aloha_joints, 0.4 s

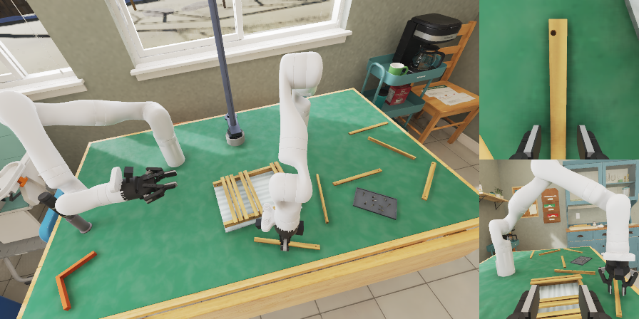R joints -63 62 -39 109 -39 78 -39, 401 -282 241, 0 100 0, 100 0 -8, 39. L joints 29 57 5 67 -5 56 89, 607 55 31, 0 0 -100, -93 37 0, 36. Camera 908 -95 795, -69 8 -72, 21 97 -10
[0.509, 0.991, 0.093, 1.176, -0.093, 0.978, 1.545, 0.42, -1.098, 1.074, -0.678, 1.900, -0.685, 1.359, -0.684, 0.46]

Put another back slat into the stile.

[0.508, 1.000, 0.092, 1.179, -0.092, 0.967, 1.545, 0.38, -1.098, 1.074, -0.678, 1.900, -0.685, 1.359, -0.685, 0.46]
